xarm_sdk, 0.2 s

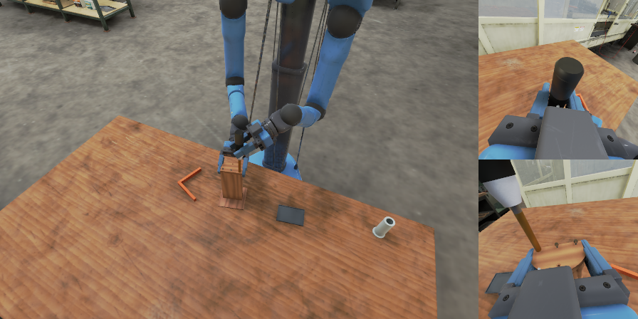R 549 -3 953, 92 26 -31, 28 -96 0, 86. L 554 21 1097, 68 -61 -40, -67 -74 0, 35. Base. Camera 1073 289 1724, -59 -29 -76, -43 90 -1
right.set_servo_cartesian([548.6, -2.7, 952.9, -179.2, -72.2, 15.3])
right.set_gripper_position(782)
left.set_servo_cartesian([553.7, 21.1, 1096.6, 179.4, -66.5, -41.3])
left.set_gripper_position(315)
base.move(0.0, 0.0, 0.0)

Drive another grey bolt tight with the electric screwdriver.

right.set_servo_cartesian([548.9, -2.9, 952.9, -177.1, -72.3, 13.3])
right.set_gripper_position(691)
left.set_servo_cartesian([553.9, 21.2, 1095.9, 178.4, -66.2, -40.4])
left.set_gripper_position(0)
